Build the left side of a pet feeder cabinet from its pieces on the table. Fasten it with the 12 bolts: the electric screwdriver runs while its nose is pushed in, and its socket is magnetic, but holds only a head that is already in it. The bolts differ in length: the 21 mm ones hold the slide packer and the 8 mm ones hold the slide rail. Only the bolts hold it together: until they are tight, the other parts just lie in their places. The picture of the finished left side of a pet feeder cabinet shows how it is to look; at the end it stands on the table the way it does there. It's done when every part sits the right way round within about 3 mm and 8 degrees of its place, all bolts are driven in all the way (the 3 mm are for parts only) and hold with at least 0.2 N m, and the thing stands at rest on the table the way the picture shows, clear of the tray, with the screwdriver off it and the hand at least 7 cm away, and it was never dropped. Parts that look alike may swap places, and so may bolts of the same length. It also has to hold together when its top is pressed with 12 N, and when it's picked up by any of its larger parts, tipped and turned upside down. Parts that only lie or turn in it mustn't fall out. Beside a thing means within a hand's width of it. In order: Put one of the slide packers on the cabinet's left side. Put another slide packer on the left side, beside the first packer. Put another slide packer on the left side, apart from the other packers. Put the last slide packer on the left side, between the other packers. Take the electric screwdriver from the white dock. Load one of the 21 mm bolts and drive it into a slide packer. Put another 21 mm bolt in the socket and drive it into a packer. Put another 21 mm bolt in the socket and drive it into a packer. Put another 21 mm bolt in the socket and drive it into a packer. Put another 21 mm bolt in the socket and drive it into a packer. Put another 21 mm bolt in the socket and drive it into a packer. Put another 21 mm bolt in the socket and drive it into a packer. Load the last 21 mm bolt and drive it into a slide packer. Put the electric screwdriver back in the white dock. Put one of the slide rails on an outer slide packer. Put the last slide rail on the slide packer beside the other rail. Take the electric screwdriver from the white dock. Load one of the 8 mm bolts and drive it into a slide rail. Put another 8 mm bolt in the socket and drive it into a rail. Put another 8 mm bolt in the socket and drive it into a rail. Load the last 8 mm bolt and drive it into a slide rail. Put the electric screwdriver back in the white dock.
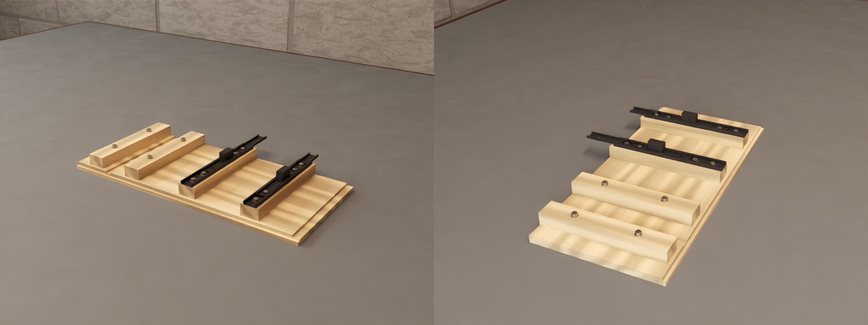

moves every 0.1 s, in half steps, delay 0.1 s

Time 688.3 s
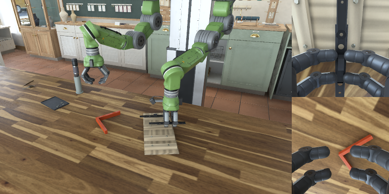C527 R440605493504600498600496499026t518479631i518521631m482521630r482478630e488563550 L526640447498600498502502600008t518512629i518488628m482488628r482512628e575556505

L447514519500496503500
L471520510
L491520505
L502514501
hold
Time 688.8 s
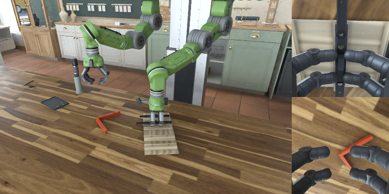C527 R439605493504600497600496499026t518479631i518521631m482521630r482478630e488563550 L514643452498600498500502600008t518512629i518488628m482488628r482512628e568555503

hold
hold
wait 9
Lt500498498
hold
hold
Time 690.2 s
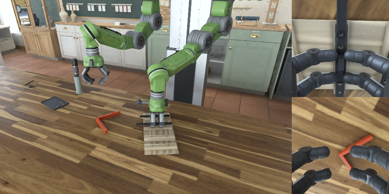C527 R440605493504600497600496499026t518479631i518521631m482521630r482478630e488563550 L514644451497600498500502600008t518512629i518488628m482488628r482512628e568556503

hold
hold
hold
L502502501
L503506500t500498499
L503508500
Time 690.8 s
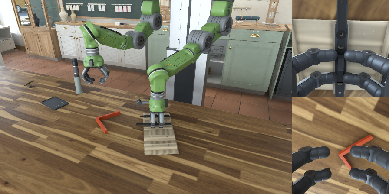C527 R440605493504600497600496499026t518479631i518521631m482521630r482478630e488563550 L514645451497600498500502600008t518512628i518488628m482488628r482512628e568556503

L503506500
L502504501
L502502501
hold
hold
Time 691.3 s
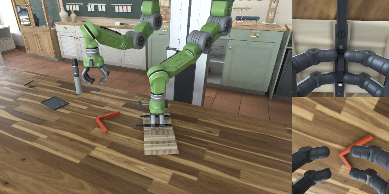C527 R440605493504600497600496499026t518479631i518521631m482521630r482478630e488563550 L514646451497600498500502600008t518512628i518488628m482488628r482512628e568556503

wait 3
Lt500499500i500501499m500502499r500497499
Lt501500500i500500499m500501500r500499499
Lt500501500i500499500m500499500
Li500498501m500499501r500501501
Lt500498501i500501501m500502501r500499501
Lm500501501
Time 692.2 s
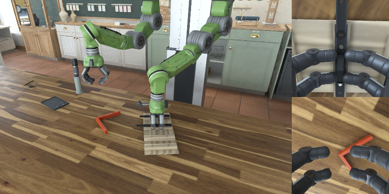C527 R440605493504600497600496499026t518479631i518521631m482521630r482478630e488563550 L514646451497600498500502600010t518513629i518487628m482487629r482512628e568556503

Li500501501
Li500501500
hold
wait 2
Lt500499499
hold
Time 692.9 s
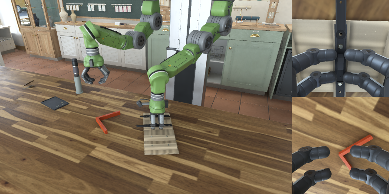C527 R440605493504600497600496499026t518479631i518521631m482521630r482478630e488563550 L514646451497600498500502600009t519512630i518487629m482487629r482512629e568556503

hold
Lr500500501
hold
hold
hold
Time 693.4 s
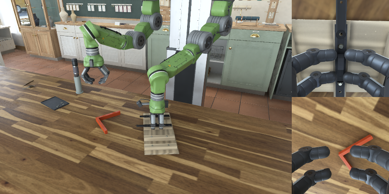C527 R440605493504600497600496499026t518479631i518521631m482521630r482478630e488563550 L514646451497600498500502600010t519513630i518488629m482488629r482512629e568556503

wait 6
L503502500
L503504500
L504504501
Lt500498499
hold
L505504504
hold
L503504502
L502504504
L500504503
hold
L502504501
L503504500
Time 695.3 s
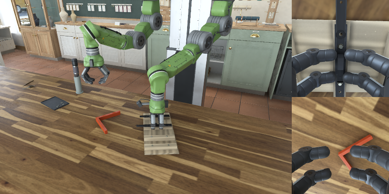C527 R440605493504600497600496499026t518479631i518521631m482521630r482478630e488563550 L514646451497600498500502600010t519513630i518487629m482487629r482512629e568556503

hold
L503504500
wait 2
Li501500500
Lt500499500m500501500
Lt500501500m500499500r500501500
Lt500502500i500498500m500498500
Lt500503500i500497500m500497500r500503500
Lt500503500i500496501m500497500r500503501
L503502502t500506500i500494500m500494500r500507501
